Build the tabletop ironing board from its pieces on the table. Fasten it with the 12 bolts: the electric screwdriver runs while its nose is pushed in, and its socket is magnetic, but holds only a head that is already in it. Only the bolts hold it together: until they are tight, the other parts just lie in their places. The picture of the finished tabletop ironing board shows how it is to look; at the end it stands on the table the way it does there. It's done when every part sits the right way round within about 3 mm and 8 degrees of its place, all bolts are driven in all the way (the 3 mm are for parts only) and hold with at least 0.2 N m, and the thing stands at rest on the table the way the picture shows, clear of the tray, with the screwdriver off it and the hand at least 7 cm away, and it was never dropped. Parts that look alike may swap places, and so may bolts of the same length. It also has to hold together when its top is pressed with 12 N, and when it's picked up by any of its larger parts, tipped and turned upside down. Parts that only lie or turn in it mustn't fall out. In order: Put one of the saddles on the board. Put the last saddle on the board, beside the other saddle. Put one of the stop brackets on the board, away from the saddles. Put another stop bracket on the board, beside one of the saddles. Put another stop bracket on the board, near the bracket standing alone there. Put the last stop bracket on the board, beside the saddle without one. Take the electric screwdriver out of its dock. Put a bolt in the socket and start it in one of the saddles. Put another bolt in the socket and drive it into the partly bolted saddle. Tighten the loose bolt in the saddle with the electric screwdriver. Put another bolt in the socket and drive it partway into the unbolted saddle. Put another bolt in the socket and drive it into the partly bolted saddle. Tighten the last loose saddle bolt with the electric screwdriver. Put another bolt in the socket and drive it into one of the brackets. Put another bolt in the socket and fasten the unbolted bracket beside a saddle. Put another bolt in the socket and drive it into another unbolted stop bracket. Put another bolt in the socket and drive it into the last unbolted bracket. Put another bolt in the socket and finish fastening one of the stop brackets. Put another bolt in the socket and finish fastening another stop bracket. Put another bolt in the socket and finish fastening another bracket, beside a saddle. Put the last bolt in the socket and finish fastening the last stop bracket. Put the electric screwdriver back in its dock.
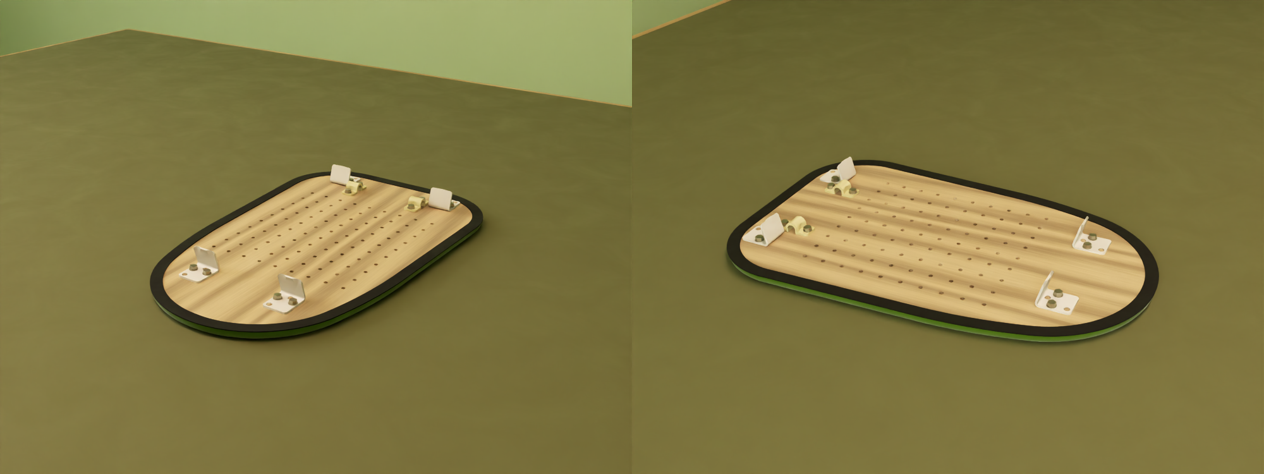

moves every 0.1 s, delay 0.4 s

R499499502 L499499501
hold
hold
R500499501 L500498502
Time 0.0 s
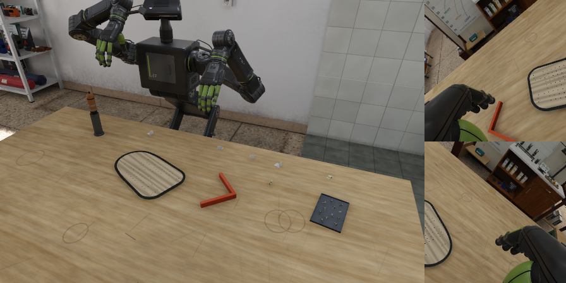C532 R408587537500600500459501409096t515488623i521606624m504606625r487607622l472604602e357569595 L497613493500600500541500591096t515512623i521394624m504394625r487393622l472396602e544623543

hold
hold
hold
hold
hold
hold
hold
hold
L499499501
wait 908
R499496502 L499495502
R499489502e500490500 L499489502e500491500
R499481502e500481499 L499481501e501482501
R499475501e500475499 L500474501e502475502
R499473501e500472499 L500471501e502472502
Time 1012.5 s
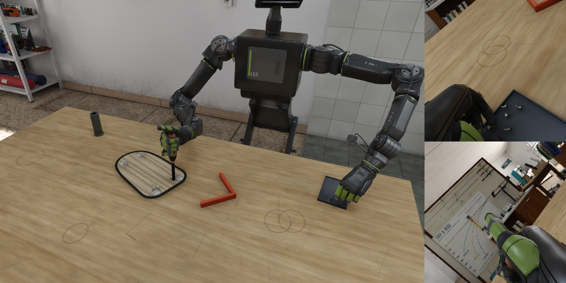C532 R469633448521493402403485480000t566595580i521533569m506529561r489527561l471544574e465650572 L610678434491599512580500559003t518466606i518440608m506457574r490460566l479461560e674594494

hold
hold
hold
hold
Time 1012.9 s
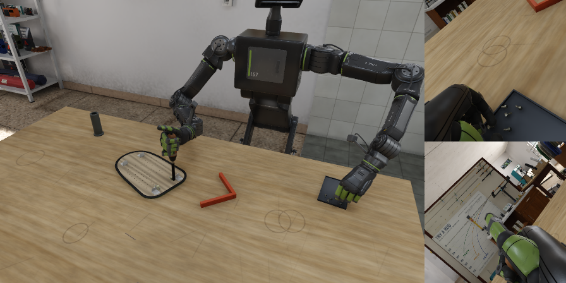C532 R469633448521494402403485480000t566595580i521533569m506529561r489527561l471544574e465650572 L610678434491599512580500559003t518466606i518440608m506457574r490460566l479461560e674594494

hold
hold
hold
hold
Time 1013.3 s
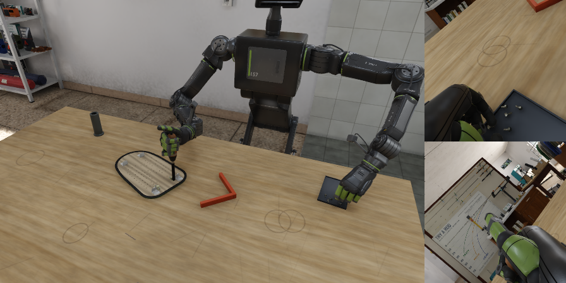C532 R469633448521494402403485480000t566595580i521533569m506529561r489527561l471544574e465650572 L610678434491599512580500559003t518466606i518440608m506457574r490460566l479461560e674594494

hold
hold
hold
hold
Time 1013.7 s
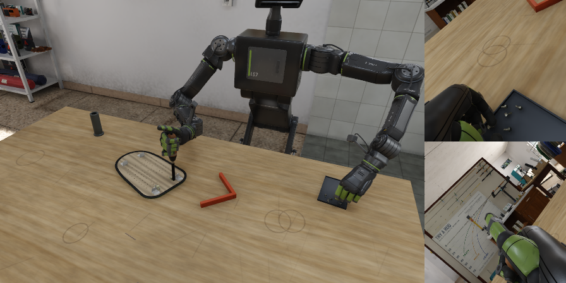C532 R469633448521494402403485480000t566595580i521533569m506529561r489527561l471544574e465650572 L610678434491599512580500559003t518466606i518440608m506457574r490460566l479461560e674594494

hold
hold
hold
hold
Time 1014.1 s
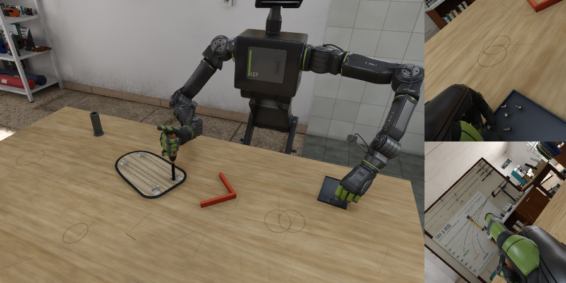C532 R469633448521494402403485480000t566595580i521533569m506529561r489527561l471544574e465650572 L610678434491599512580500559003t518466606i518440608m506457574r490460566l479461560e674594494

hold
hold
hold
hold
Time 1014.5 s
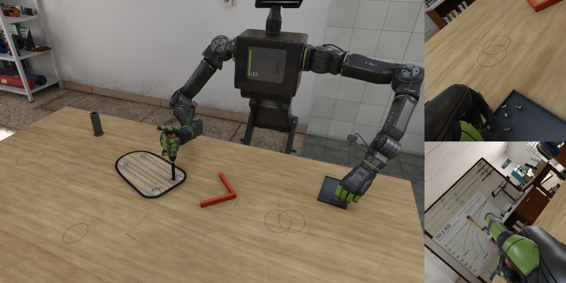C532 R469633448521494402403485480000t566595580i521533569m506529561r489527561l471544574e465650572 L610678434491599512580500559003t518466606i518440608m506457574r490460566l479461560e674594494

hold
hold
hold
hold
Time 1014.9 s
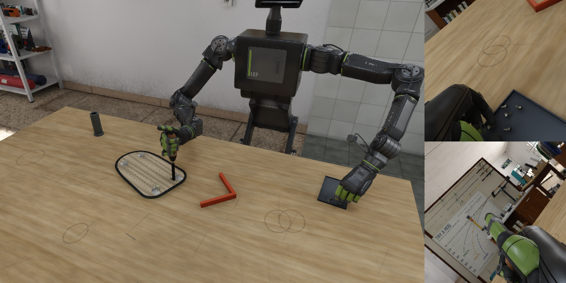C532 R469633448521494402403485480000t566595580i521533569m506529561r489527561l471544574e465650572 L610678434491599512580500559003t518466606i518440608m506457574r490460566l479461560e674594494

hold
hold
hold
hold
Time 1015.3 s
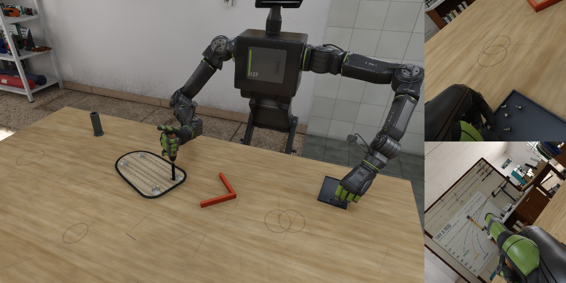C532 R469633448521494402403485480000t566595580i521533569m506529561r489527561l471544574e465650572 L610678434491599512580500559003t518466606i518440608m506457574r490460566l479461560e674594494

hold
hold
hold
hold
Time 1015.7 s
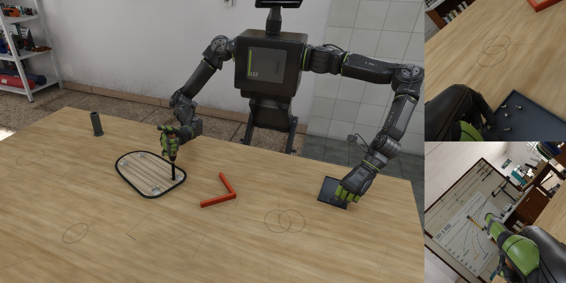C532 R469633448521494402403485480000t566595580i521533569m506529561r489527561l471544574e465650572 L610678434491599512580500559003t518466606i518440608m506457574r490460566l479461560e674594494

hold
hold
hold
hold
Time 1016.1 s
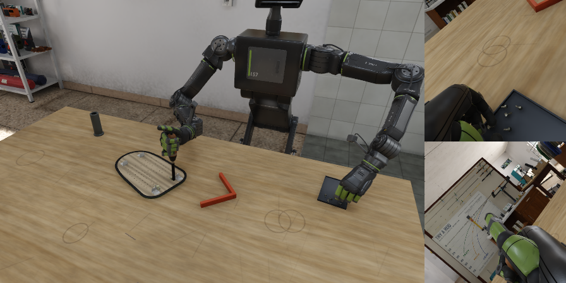C532 R469633448521494402403485480000t566595580i521533569m506529561r489527561l471544574e465650572 L610678434491599512580500559003t518466606i518440608m506457574r490460566l479461560e674594494

hold
hold
hold
hold
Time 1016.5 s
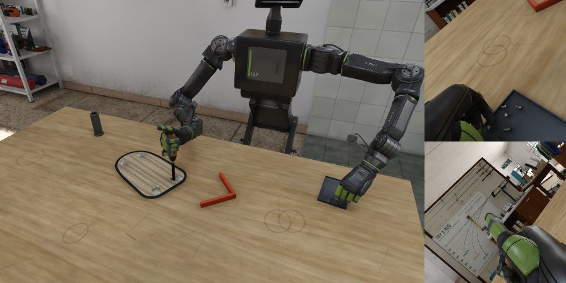C532 R469633448521494402403485480000t566595580i521533569m506529561r489527561l471544574e465650572 L610678434491599512580500559003t518466606i518440608m506457574r490460566l479461560e674594494

hold
hold
hold
hold
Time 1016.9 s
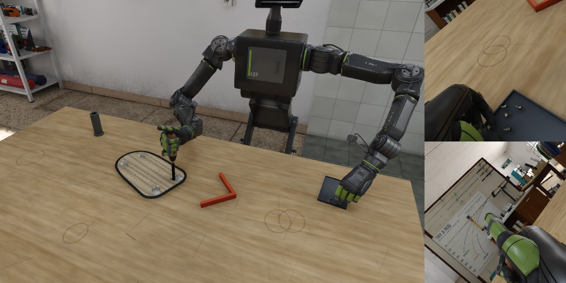C532 R469633448521494402403485480000t566595580i521533569m506529561r489527561l471544574e465650572 L610678434491599512580500559003t518466606i518440608m506457574r490460566l479461560e674594494

hold
hold
hold
hold
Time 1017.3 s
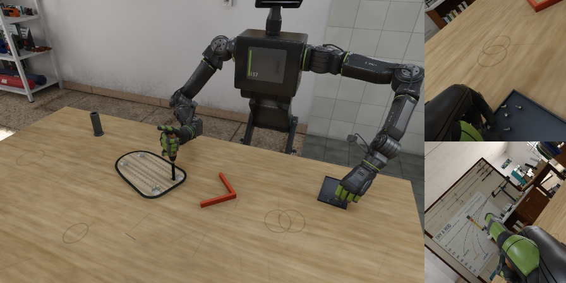C532 R469633448521494402403485480000t566595580i521533569m506529561r489527561l471544574e465650572 L610678434491599512580500559003t518466606i518440608m506457574r490460566l479461560e674594494

hold
hold
hold
hold
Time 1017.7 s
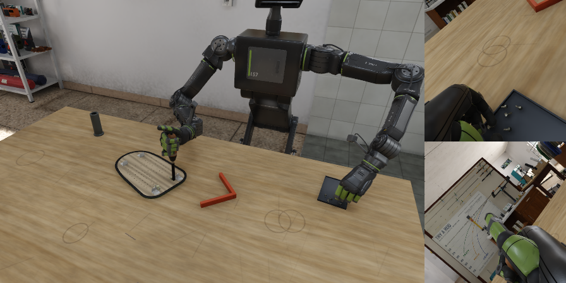C532 R469633448521494402403485480000t566595580i521533569m506529561r489527561l471544574e465650572 L610678434491599512580500559003t518466606i518440608m506457574r490460566l479461560e674594494

hold
hold
hold
hold
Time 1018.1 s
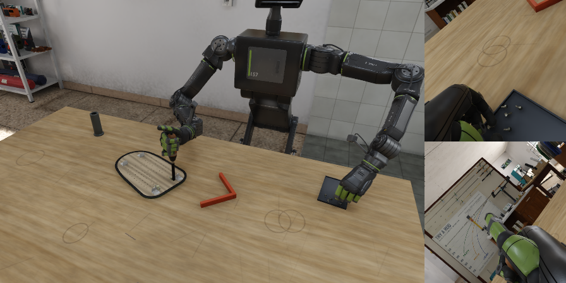C532 R469633448521494402403485480000t566595580i521533569m506529561r489527561l471544574e465650572 L610678434491599512580500559003t518466606i518440608m506457574r490460566l479461560e674594494

hold
hold
hold
hold
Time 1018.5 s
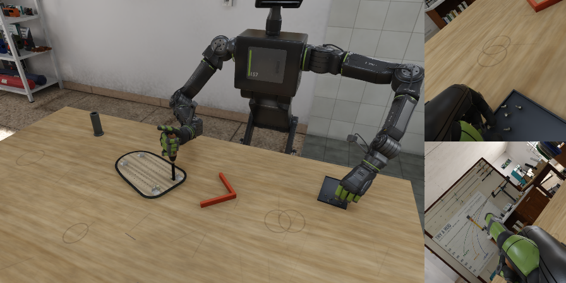C532 R469633448521494402403485480000t566595580i521533569m506529561r489527561l471544574e465650572 L610678434491599512580500559003t518466606i518440608m506457574r490460566l479461560e674594494

hold
hold
hold
hold
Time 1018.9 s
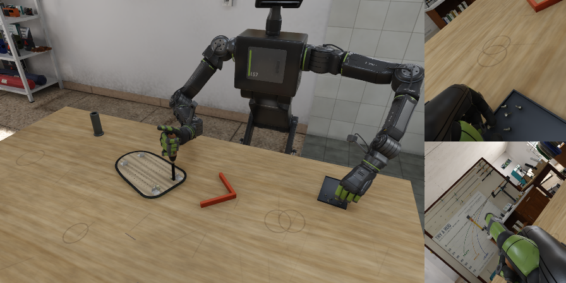C532 R469633448521494402403485480000t566595580i521533569m506529561r489527561l471544574e465650572 L610678434491599512580500559003t518466606i518440608m506457574r490460566l479461560e674594494

hold
hold
hold
hold
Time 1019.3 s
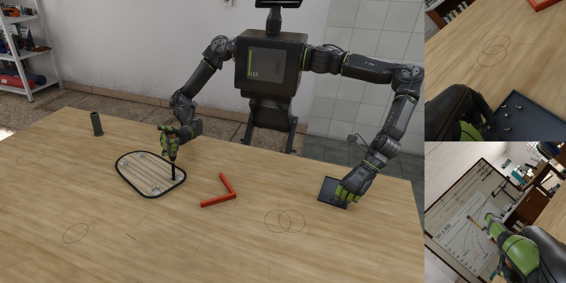C532 R469633448521494402403485480000t566595580i521533569m506529561r489527561l471544574e465650572 L610678434491599512580500559003t518466606i518440608m506457574r490460566l479461560e674594494

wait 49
R503500501500500501500 L500497502500504498500
R508501501500500505500 L500495504499510496500
R512502502499500507500 L500491506499519493500e494494494
R514502503499500508500 L501488509499527490500
R515502503499500509500 L501488510499533489500
R515503503500500509500 L502491512500537489500
R515503502500500509500 L503492512500539490500
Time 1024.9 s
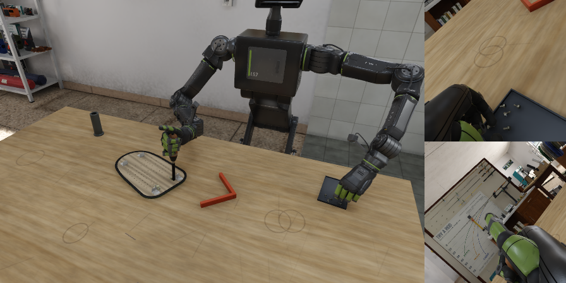C532 R471633448522495403404481480000t566595580i521533569m506529561r489527561l471544574e466651571 L611678435496599512586497551003t518466606i518440608m506457574r490460566l479461560e673593493

R514503502499500508500 L504494512501539492500
R514503502499500508500 L504496512503539494500e482496485
R514503502499500509500 L504498511504540496500
R512501501499500508500 L504498510505540498500
